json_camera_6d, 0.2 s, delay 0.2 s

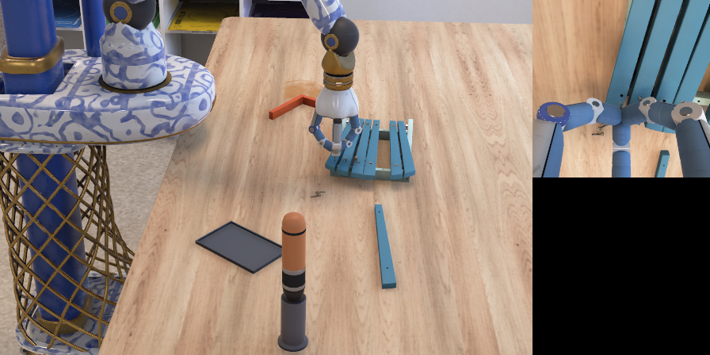R 143 -54 1848, 0 87 48, 85 25 -46, 0, tips 0 -8 133, 7 4 133, -6 4 133. Base. Camera 903, 0 -88 -48
{"arm": {"position": [0.143, -0.054, 1.848], "rotation": [0.524, -0.412, 0.746, 0.852, 0.254, -0.458], "gripper": 0.000, "thumb": [0.000, -0.008, 0.133], "index": [0.007, 0.004, 0.133], "middle": [-0.006, 0.004, 0.133]}, "base": [0.000, 0.000, 0.000]}

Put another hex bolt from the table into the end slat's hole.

{"arm": {"position": [0.144, -0.054, 1.853], "rotation": [0.524, -0.383, 0.761, 0.852, 0.234, -0.468], "gripper": 0.000, "thumb": [0.001, -0.002, 0.129], "index": [0.000, -0.001, 0.127], "middle": [0.002, 0.000, 0.127]}, "base": [0.000, 0.000, 0.000]}
